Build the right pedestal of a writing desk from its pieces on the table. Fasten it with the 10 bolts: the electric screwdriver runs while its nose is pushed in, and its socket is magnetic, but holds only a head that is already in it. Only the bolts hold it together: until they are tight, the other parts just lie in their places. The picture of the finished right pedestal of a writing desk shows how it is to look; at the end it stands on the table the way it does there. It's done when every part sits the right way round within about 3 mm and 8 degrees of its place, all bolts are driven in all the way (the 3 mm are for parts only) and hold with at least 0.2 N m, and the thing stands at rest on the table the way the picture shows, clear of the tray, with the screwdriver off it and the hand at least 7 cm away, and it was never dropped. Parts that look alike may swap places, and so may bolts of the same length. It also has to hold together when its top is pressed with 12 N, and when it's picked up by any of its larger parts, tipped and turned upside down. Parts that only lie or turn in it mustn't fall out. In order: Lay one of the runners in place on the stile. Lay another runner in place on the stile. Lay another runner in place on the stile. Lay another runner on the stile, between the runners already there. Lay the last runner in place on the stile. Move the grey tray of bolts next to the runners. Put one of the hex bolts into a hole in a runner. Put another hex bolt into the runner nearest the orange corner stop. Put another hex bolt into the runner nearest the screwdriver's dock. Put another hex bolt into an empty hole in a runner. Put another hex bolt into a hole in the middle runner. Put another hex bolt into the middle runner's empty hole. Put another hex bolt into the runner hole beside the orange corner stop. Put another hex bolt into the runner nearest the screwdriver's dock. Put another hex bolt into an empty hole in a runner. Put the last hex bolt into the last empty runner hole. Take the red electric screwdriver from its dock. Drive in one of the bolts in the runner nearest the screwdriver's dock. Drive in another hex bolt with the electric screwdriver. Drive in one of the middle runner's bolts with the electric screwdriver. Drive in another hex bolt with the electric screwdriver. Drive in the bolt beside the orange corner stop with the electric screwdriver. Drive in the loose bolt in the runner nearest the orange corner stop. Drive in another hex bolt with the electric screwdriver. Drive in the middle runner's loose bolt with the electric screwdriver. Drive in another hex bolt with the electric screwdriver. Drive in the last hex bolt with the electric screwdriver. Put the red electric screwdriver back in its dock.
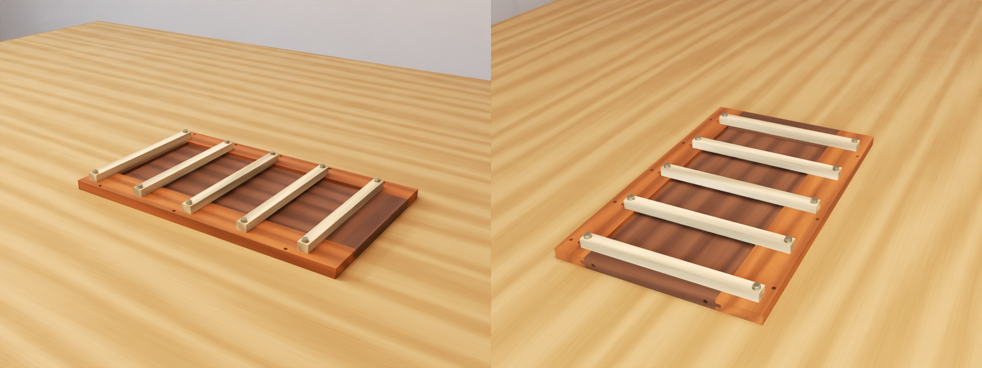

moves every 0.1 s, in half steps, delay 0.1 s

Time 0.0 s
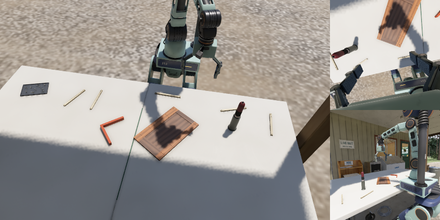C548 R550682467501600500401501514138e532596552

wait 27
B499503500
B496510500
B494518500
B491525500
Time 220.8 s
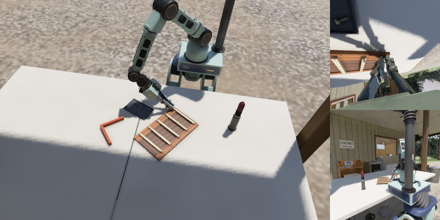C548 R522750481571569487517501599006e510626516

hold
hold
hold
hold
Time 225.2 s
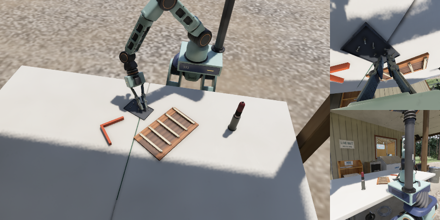C548 R484750480530580449585502552012e509619527

hold
hold
hold
hold
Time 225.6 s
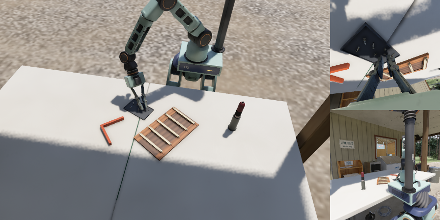C548 R484750480530580449585502552012e509619527

hold
hold
hold
hold
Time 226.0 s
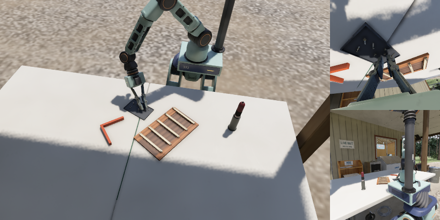C548 R484750480530580449585502552012e509619527

hold
hold
hold
hold
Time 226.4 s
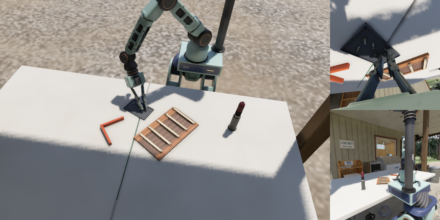C548 R484750480530580449585502552012e509619527

R502502501
R502504501
R504508501
R504510501
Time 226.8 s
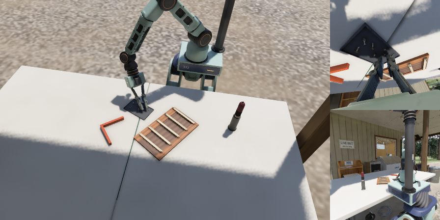C548 R485751480530580449585502552012e509620527

R502508501
R500506500500500500497
hold
hold
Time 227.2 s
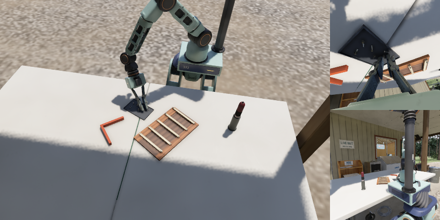C548 R485752480530580449585501552012e508620527

R500502500
R500502500500500500497
hold
hold
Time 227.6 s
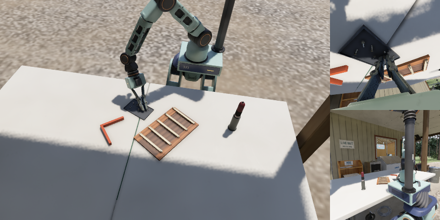C548 R485752480530580449585501552006e508621527

hold
hold
hold
hold
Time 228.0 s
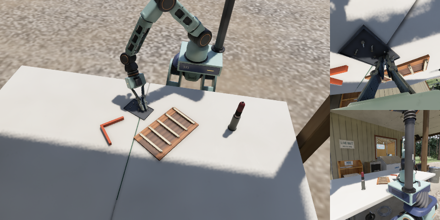C548 R485753480530580449585501552006e508621527

hold
hold
hold
hold
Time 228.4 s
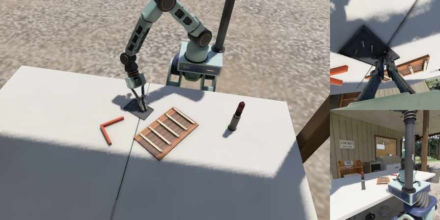C548 R485753480530580449585501552006e508621527

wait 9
R500500500
R500494500
R498484499
R500472500
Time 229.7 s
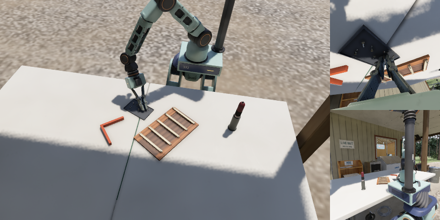C548 R485752480530580449585501552006e508620527

R504464495504498501500
R513464484510490506500
R523472468519482512500
R533484453527474519500
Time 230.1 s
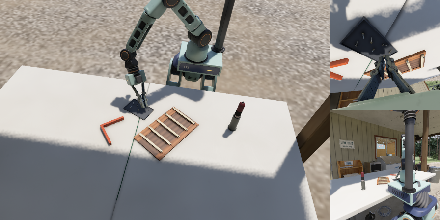C548 R486745478530583452584501555006e514616527

R543492439535466526500
R548498431537460532500
R550500425538458536500
R550502425534460539500
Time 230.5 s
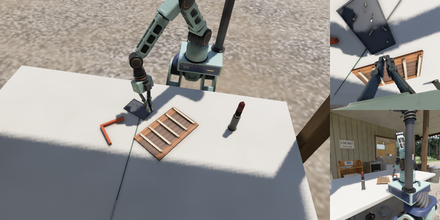C548 R495742466522595480568500573006e530613515

R551500423531460542500
R551500423528460545500
R551502423523458545500
R552502421520458548500
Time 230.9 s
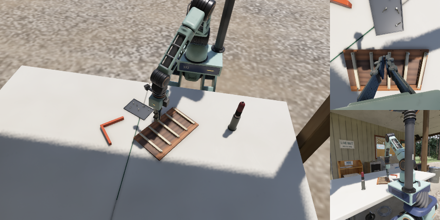C548 R505742450494600506543498590006e552618499

R547500424517460550500
R550500421512460552500
R549502423508460550500
R545504429503464546500
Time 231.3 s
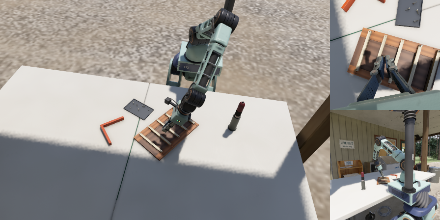C548 R516742433456589510515496599006e577629489

R535508443502470539500
R527514459499478530500
R518520477499486519500
R508522490
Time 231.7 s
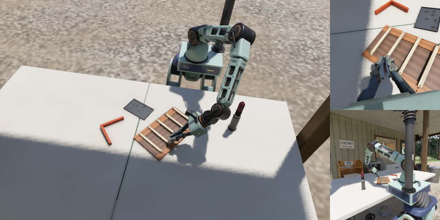C548 R524743420431573500494495600006e596642487

R500520500499498502500
R499514504
R499508502
R500504500
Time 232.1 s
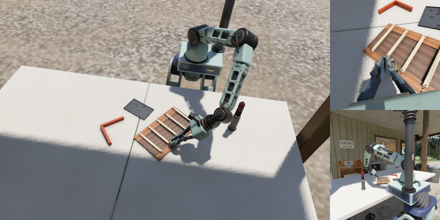C548 R525747419429570497492495600006e600646486

hold
hold
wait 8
R500502500
R498504499
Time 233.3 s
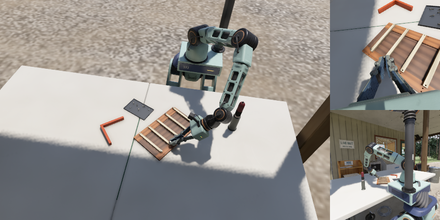C548 R525747419429570497492496600006e600646486

R498506499
R500506500
R500506500
R500504500
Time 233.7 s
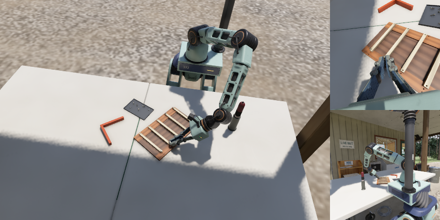C548 R525748419429570497492495600006e600647485

hold
hold
hold
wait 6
R500500500500500500505
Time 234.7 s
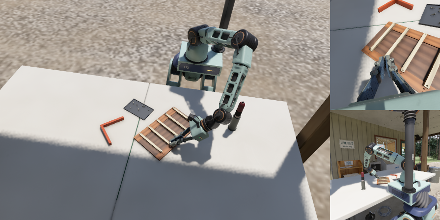C548 R525749419429570497492496600006e600647485

hold
hold
hold
hold
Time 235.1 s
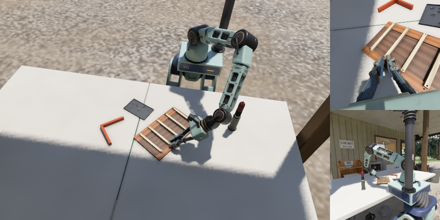C548 R525749419429570497492496600012e600647485

hold
hold
hold
hold
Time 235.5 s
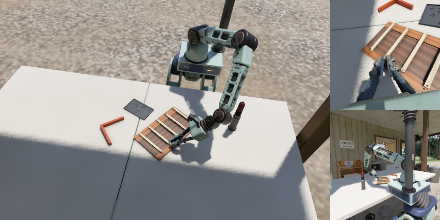C548 R525749419429570497492496600011e600647485

hold
hold
hold
hold
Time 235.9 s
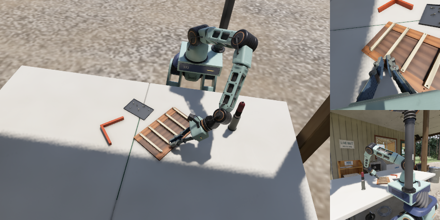C548 R525749419429570497492496600011e600647485

hold
hold
hold
hold
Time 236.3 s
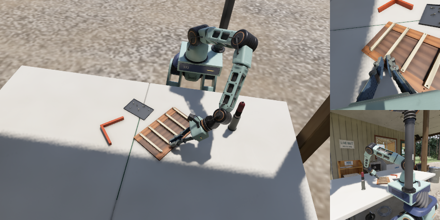C548 R525749419429570497492496600011e600647485

hold
hold
hold
hold
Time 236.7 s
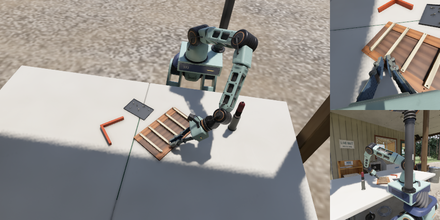C548 R525749419429570497492496600011e600647485

hold
hold
hold
hold
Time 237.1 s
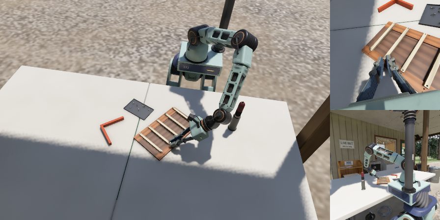C548 R525749419429570497492496600011e600647485

hold
hold
hold
hold
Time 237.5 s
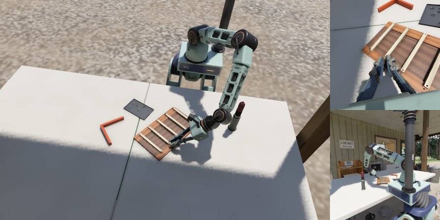C548 R525749419429570497492496600011e600647485

hold
hold
hold
hold
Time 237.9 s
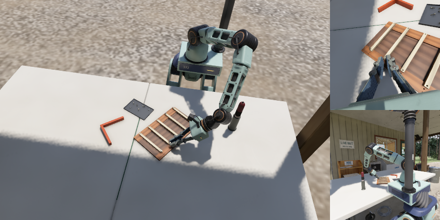C548 R525749419429570497492496600011e600647485

hold
hold
hold
hold
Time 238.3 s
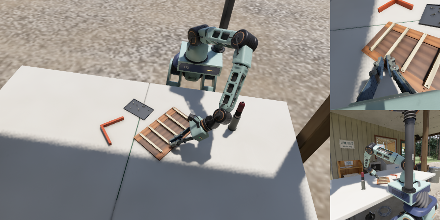C548 R525749419429570497492496600011e600647485

hold
hold
hold
hold
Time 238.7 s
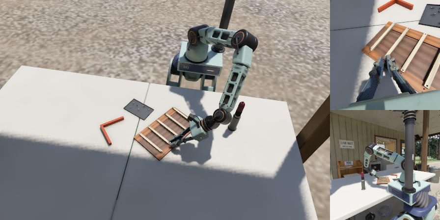C548 R525749419429570497492496600011e600647485

hold
hold
hold
hold
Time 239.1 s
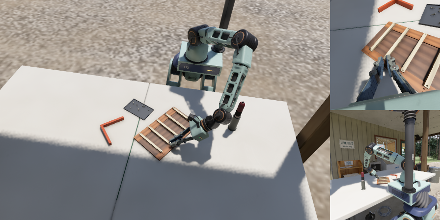C548 R525749419429570497492496600011e600647485

hold
hold
R500498500
R500492500
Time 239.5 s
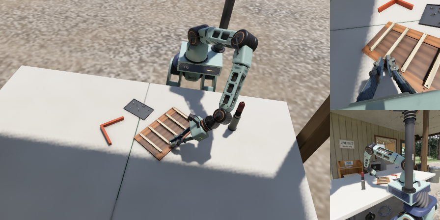C548 R525749419429570497492496600011e600647485

R499484502
R495474507500504500500
R487468516501512498500
R474470535499522497500
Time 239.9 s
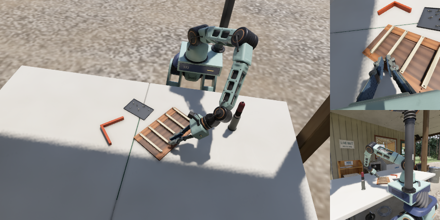C548 R524745420429570499494496600011e599645486

R460480553499532497504e467480498
R448492572500544496500
R440500582498552493500
R438502583498554495500
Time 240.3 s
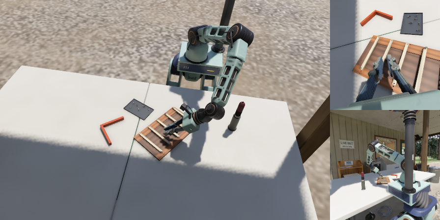C548 R515741433433572517521496598016e593641486

R438500581498554495500
R441500580498554495497
R439500579496554494500
R440500578495552496500
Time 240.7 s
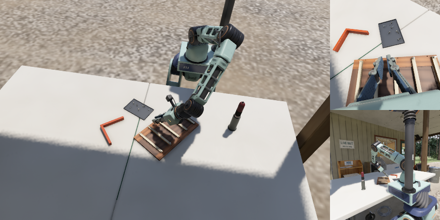C548 R502741451448576539557497582012e581640482

R437498579495554496500
R437498579495554496500
R435500578496554499500
R438500577496552499500
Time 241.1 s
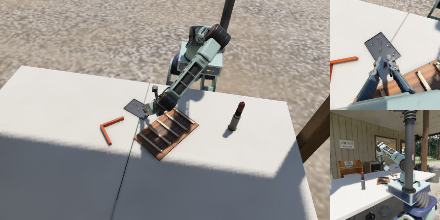C548 R489741468469579553585498553012e566640480

R443504575496550499500
R452508563496542500500
R463512546496532500500
R479518526497520501500
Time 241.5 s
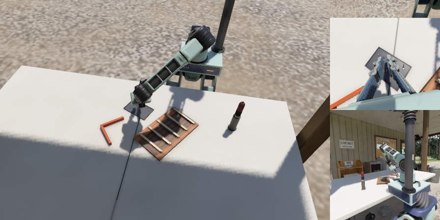C548 R478743482489581558598498521012e550643480

R490526513500510500500
R497528503500502500500
R498522499
R500514500
